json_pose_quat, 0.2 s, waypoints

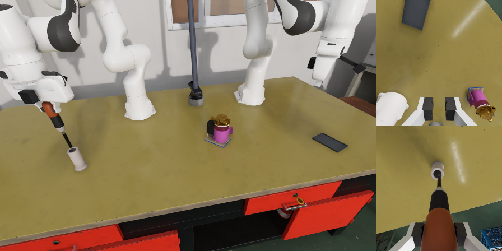R 455 -591 285, 0 0 -100, 34 94 0, 34. L 500 371 291, 0 0 -100, 63 -78 0, 14. Camera 1066 -223 563, -82 12 -56, 18 98 -4
{"right": {"position": [0.455, -0.591, 0.285], "rotation": [0.001, -0.175, -0.985, -0.001], "gripper": 0.034}, "left": {"position": [0.500, 0.371, 0.291], "rotation": [0.000, 0.943, 0.333, 0.002], "gripper": 0.014}}

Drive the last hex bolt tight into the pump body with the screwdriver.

{"right": {"position": [0.486, -0.557, 0.289], "rotation": [0.005, -0.174, -0.985, -0.002], "gripper": 0.028}}
